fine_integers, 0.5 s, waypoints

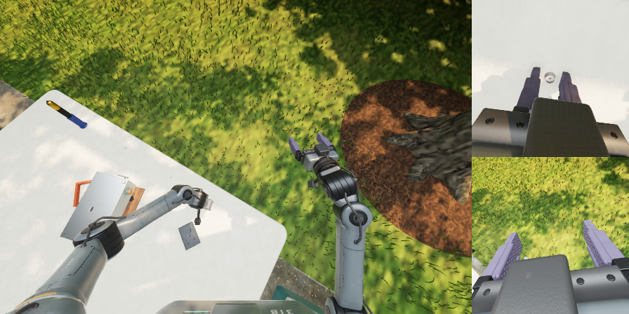R 506 -249 1184, 89 15 -43, 17 -99 0, 94. L 323 162 773, 0 0 -100, -27 -96 0, 30. Base. Head 0 69. Camera 216 0 1759, 36 0 -93, 0 -100 0
50562,-24853,118352,-25695,-2155,-16270,9400,32342,16235,77337,31084,-4348,-21,3045,0,0,0,9,12000

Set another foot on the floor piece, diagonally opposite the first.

50554,-24838,118347,-25694,-2161,-16256,9400,32299,16283,77337,31060,-4345,-16,945,0,0,0,-3,12000
